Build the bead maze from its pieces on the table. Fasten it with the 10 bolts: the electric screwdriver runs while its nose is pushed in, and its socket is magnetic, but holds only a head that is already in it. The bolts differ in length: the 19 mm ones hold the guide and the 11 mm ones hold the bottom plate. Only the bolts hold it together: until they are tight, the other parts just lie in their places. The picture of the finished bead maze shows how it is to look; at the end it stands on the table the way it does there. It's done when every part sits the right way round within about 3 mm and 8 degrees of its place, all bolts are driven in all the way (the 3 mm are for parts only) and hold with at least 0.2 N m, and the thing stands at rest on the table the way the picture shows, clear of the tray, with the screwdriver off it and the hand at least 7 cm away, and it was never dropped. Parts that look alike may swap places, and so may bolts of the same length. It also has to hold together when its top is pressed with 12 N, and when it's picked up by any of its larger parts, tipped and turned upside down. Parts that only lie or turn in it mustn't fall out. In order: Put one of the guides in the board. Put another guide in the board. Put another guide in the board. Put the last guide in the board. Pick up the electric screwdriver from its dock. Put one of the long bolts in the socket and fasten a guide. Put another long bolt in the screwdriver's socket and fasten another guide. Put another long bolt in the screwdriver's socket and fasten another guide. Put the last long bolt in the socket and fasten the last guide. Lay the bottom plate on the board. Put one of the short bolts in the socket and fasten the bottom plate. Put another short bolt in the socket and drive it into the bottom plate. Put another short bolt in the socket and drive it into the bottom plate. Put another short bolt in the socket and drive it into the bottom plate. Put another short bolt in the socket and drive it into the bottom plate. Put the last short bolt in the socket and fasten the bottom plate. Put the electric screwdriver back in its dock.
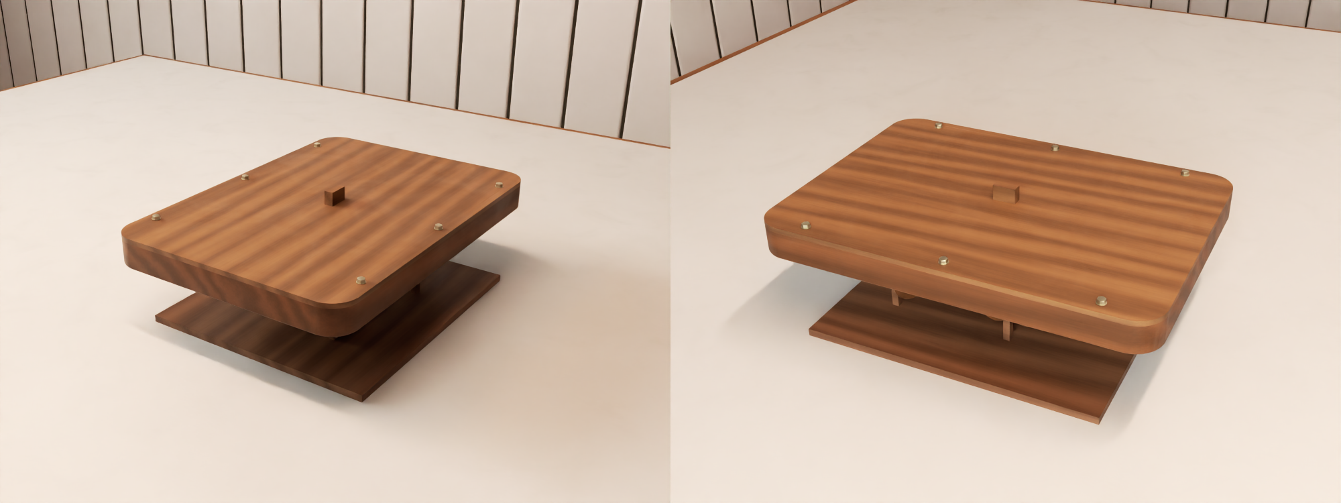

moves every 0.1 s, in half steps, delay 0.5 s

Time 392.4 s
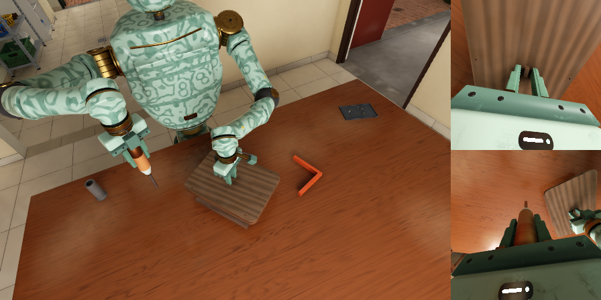C549 R427635358501600499568500573034e357587374 L487692375500600500447500415023e524650435

L500444502
L500446502
L502458500
L500478500
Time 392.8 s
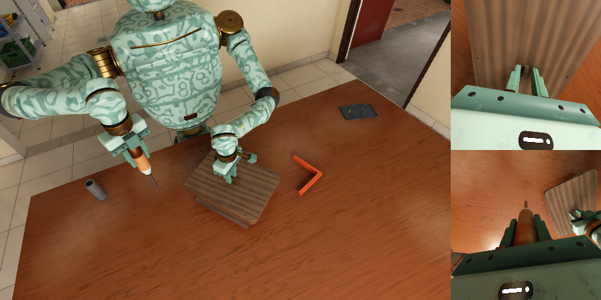C549 R427635358501600499568500573034e357587374 L487688374500600499447500415023e525648434

hold
hold
hold
hold
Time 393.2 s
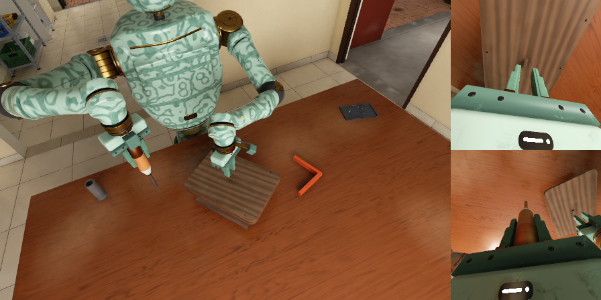C549 R427635358501600499568500573034e357587374 L487678374500600499447500415023e528640431

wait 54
B500502500
B500510500
B500522501
B499534502
B499544503
B499552503
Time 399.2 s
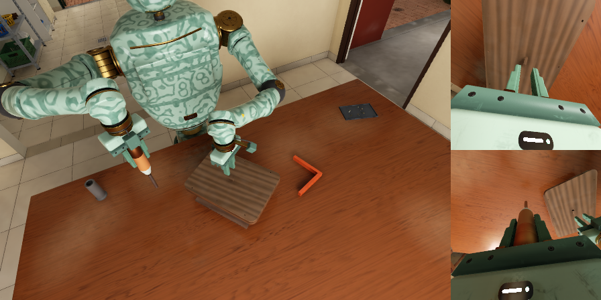C549 R427635358501600499568500573034e357587375 L487677374500600500447500415023e529640431

B499558502
B499558502
B499557503
B499551503
